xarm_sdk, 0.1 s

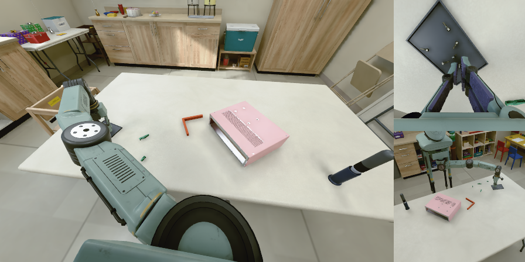R 658 570 33, 0 0 -100, 54 -84 0, 6. Base. Camera 234 11 573, 65 9 -75, 13 -99 0
arm.set_servo_cartesian([658.0, 570.0, 33.3, -180.0, -0.1, 32.5])
arm.set_gripper_position(45)
base.move(0.0, 0.0, 0.0)

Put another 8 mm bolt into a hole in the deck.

arm.set_servo_cartesian([666.3, 549.6, 62.5, -180.0, -0.1, 38.7])
arm.set_gripper_position(36)
